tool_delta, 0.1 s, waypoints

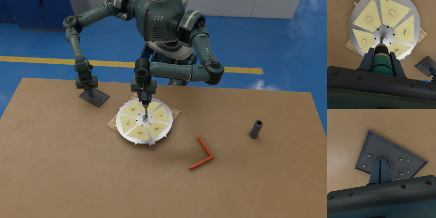R -415 1158 991, 0 100 -1, 99 0 11, 2. L -87 979 803, 0 100 0, -99 0 16, 36. Base. Camera 1173, 0 80 61, 100 0 0

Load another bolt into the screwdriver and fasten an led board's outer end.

R500499502500500502498 L500500505500500498486 B500500500
